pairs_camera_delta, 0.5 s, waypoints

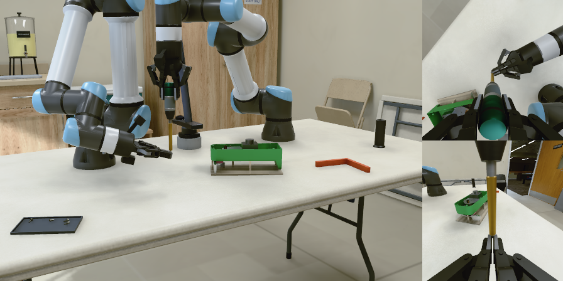R -145 40 1453, 92 24 32, 28 21 -94, 2. L -124 -146 1420, 0 98 22, -97 -6 24, 33. Camera 452, 0 -98 -21

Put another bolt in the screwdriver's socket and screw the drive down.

R: position x=-1 y=-1 z=+0 rotation rx=+0.1 ry=+0.0 rz=-0.2 grip=-2 | L: position x=+0 y=-6 z=-1 rotation rx=+0.0 ry=+0.1 rz=-0.3 grip=-9
